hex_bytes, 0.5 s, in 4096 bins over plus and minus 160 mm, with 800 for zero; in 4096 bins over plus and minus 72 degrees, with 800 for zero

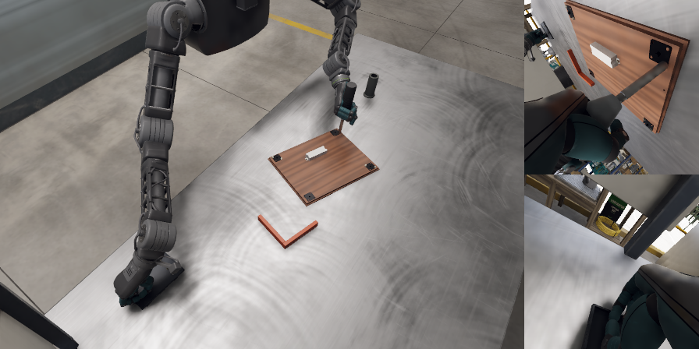R -327 961 380, 0 100 -1, -80 -1 -60, 0, tips 17 40 106, 19 53 107, 6 43 74, -10 40 66. L 338 841 960, 74 25 -63, 68 -32 66, 0, tips 37 -65 102, 20 -35 72, 5 -34 71, -9 -30 68. Base. Camera 962, 0 76 65, 100 0 0

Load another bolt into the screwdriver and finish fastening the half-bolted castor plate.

800800800800800800FFF80B82A7E38147CB7E68027FD7D58008007D8800800800800800800FFF8008008007F880180D8008008008097FF7F4800800800
